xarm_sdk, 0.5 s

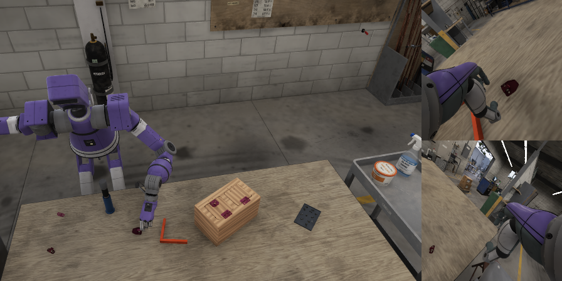R 491 -370 362, 31 15 -94, 85 40 34, 30, tips 16 16 107, 16 78 108, 6 43 75, -10 40 66. L 498 245 44, -3 -4 -100, -93 36 1, 30, tips 16 -16 107, 16 -78 107, 6 -43 74, -10 -40 66. Base. Camera 1480 288 1386, -74 20 -64, 24 97 3
right.set_servo_cartesian([491.2, -370.3, 361.9, 159.9, -0.1, 115.3])
right.set_gripper_position(265)
right.move_thumb(15.8, 15.9, 107.3)
right.move_index(15.8, 78.2, 108.0)
right.move_middle(6.1, 43.4, 74.8)
right.move_ring(-10.1, 40.3, 65.9)
left.set_servo_cartesian([498.1, 245.5, 44.4, 179.5, -2.9, -110.9])
left.set_gripper_position(263)
left.move_thumb(16.0, -15.9, 106.9)
left.move_index(16.0, -77.9, 107.5)
left.move_middle(6.0, -43.4, 73.9)
left.move_ring(-9.9, -40.2, 66.4)
base.move(0.0, 0.0, 0.0)

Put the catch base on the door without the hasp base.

right.set_gripper_position(267)
right.move_thumb(15.9, 15.9, 107.3)
right.move_index(15.7, 78.1, 108.0)
right.move_middle(6.3, 43.4, 75.2)
right.move_ring(-10.1, 39.9, 65.6)
left.set_servo_cartesian([497.9, 226.2, 30.6, 179.5, -2.9, -111.6])
left.set_gripper_position(266)
left.move_thumb(15.7, -15.4, 106.6)
left.move_index(15.7, -78.2, 107.5)
left.move_middle(6.0, -43.5, 73.6)
left.move_ring(-9.9, -40.7, 65.9)
base.move(0.0, -0.1, 0.0)
